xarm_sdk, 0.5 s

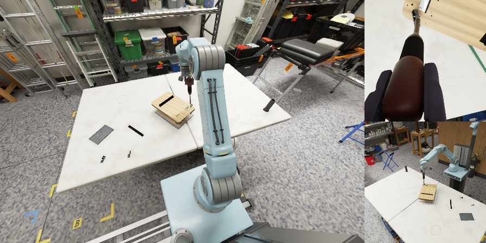R 656 -105 305, -4 -8 -100, 45 89 -9, 34. Base. Camera 11 159 773, 59 -21 -78, -34 -94 0
arm.set_servo_cartesian([656.0, -105.0, 305.1, -174.8, -0.1, 153.4])
arm.set_gripper_position(399)
base.move(0.0, 0.0, 0.0)

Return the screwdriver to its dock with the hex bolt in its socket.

arm.set_servo_cartesian([655.8, -104.9, 306.1, -174.7, -0.1, 153.4])
arm.set_gripper_position(296)
